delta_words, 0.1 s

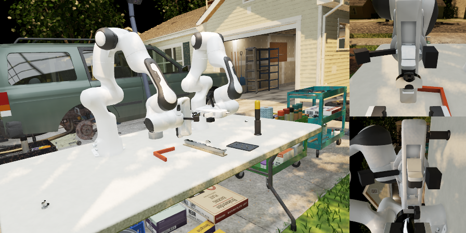R 84 243 1285, 79 0 61, 0 100 0, 11. L 131 251 1321, -79 0 -62, -62 0 79, 42. Camera 447, -1 19 98, 100 8 0

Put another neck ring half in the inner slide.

R right 0 close 3 L left 3 up 2 near 2 tipaway 0
